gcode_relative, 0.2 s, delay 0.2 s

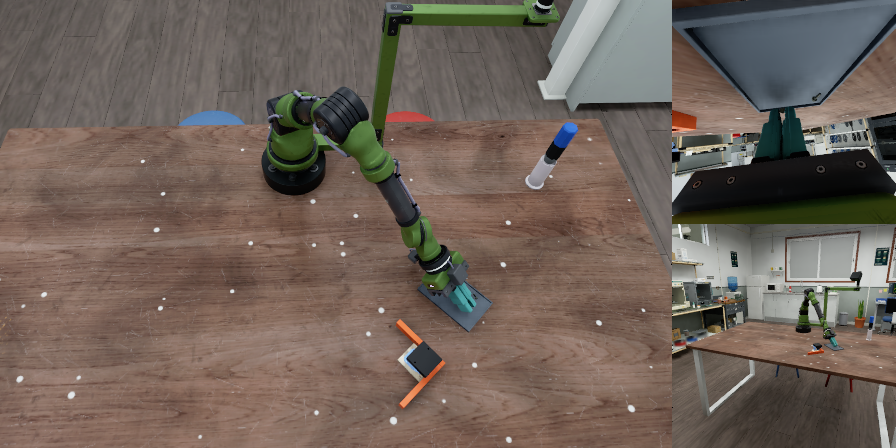R 411 388 32, 50 57 -65, -76 65 -2, 6. Camera 773 56 1013, -51 4 -86, 4 100 2

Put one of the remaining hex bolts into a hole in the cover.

G91 G1 X11.8 Y-10.9 Z10.2 A-11.0 B0.0 C8.2 S5.8
